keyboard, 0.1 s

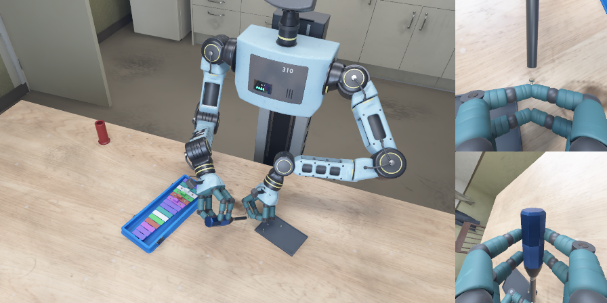R 1 847 649, 31 49 -81, -73 67 12, 21, tips 19 -17 128, 19 20 131, -19 21 131, -19 -17 129. L 110 963 739, -41 85 -34, -65 0 76, 0, tips 19 5 108, 19 -4 108, -19 -5 109, -19 5 109. Base. Camera 987, 2 67 74, 100 -3 0

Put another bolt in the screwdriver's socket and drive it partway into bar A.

R> d1 f1 i1 e1 j1 x14 L> a1 r1 s1
